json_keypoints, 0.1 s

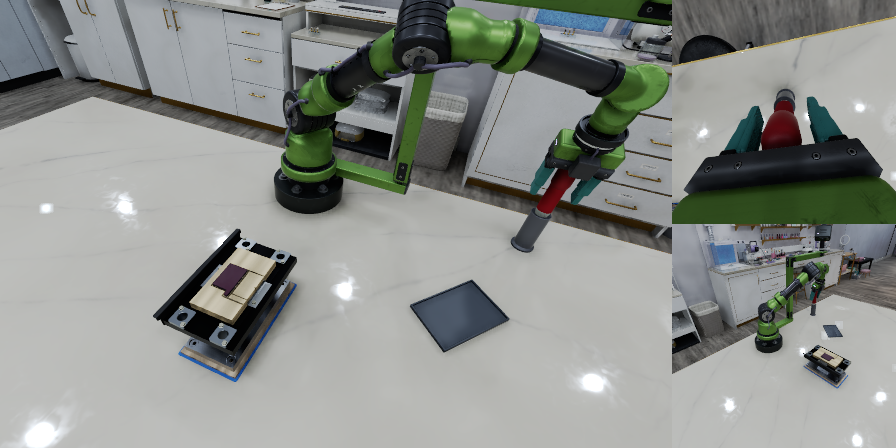R -46 511 148, -25 1 -97, 0 100 1, 62. Camera 607 294 500, -70 -25 -67, -38 92 6
{"arm": {"points": [-16.4, 509.6, 264.2, -46.3, 469.9, 147.6, -46.1, 552.1, 148.5]}}

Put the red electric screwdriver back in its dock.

{"arm": {"points": [-9.7, 510.2, 275.3, -39.6, 470.5, 158.6, -39.4, 552.7, 159.5]}}
